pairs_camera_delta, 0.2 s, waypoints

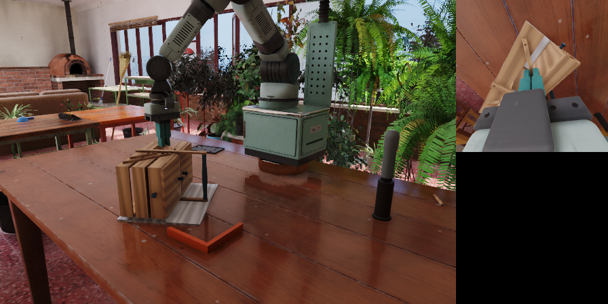R -199 -30 1011, 1 96 27, 80 -17 58, 6. Camera 1165, -1 -96 -27

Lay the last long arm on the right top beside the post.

position x=+0 y=+0 z=+0 rotation rx=+0.2 ry=+0.1 rz=-0.5 grip=+10
